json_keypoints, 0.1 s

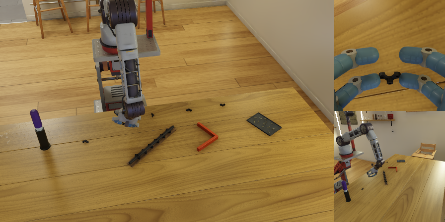R 594 -16 52, -60 -14 -79, 21 92 -32, 22, tips 18 -19 131, 18 19 130, -18 20 131, -18 -20 131. Base. Camera 1806 -79 1125, -75 17 -64, 21 98 1
{"arm": {"points": [666.0, 0.0, 146.6, 589.3, -35.6, 58.9, 598.1, 2.8, 45.5], "thumb": [18.4, -18.7, 130.7], "index": [18.4, 18.8, 130.1], "middle": [-18.4, 19.5, 131.1], "ring": [-18.4, -19.5, 130.8]}, "base": [0.0, 0.0, 0.000]}

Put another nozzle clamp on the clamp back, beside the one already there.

{"arm": {"points": [689.0, 23.4, 158.7, 631.2, -14.8, 58.6, 647.0, 21.0, 44.4], "thumb": [18.4, -18.8, 130.7], "index": [18.4, 19.1, 130.2], "middle": [-18.4, 16.6, 130.6], "ring": [-18.4, -15.6, 129.8]}}
